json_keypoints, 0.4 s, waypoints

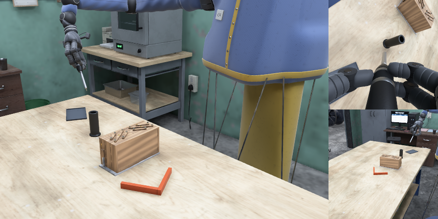R 704 -356 243, -2 65 -76, 49 67 56, 15, tips 0 -24 159, 15 15 158, -15 13 160. Base. Camera 940 1100 593, -39 -85 -37, -91 41 0
{"arm": {"points": [706.3, -433.3, 334.5, 695.4, -367.4, 233.2, 712.8, -343.7, 253.0], "thumb": [0.0, -23.8, 158.9], "index": [15.2, 14.9, 158.4], "middle": [-15.2, 13.5, 159.8]}, "base": [0.0, 0.0, 0.000]}

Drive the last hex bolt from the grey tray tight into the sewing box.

{"arm": {"points": [665.9, -247.2, 375.4, 658.9, -205.2, 262.7, 669.3, -189.3, 269.8], "thumb": [0.0, -11.1, 151.8], "index": [15.2, 7.7, 154.6], "middle": [-15.2, 3.5, 153.8]}, "base": [0.0, -0.1, 0.000]}
